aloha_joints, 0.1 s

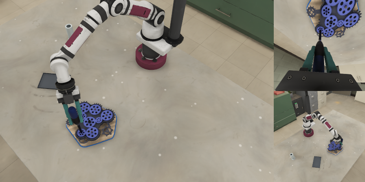R joints 1 47 71 15 60 -93, 561 88 157, 25 41 -88, -85 53 0, 30. Camera 731 574 1024, -42 -39 -82, -68 73 0
[0.020, 0.812, 1.246, 0.270, 1.048, -1.627, 0.37]

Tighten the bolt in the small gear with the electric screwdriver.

[0.020, 0.819, 1.245, 0.276, 1.048, -1.632, 0.24]
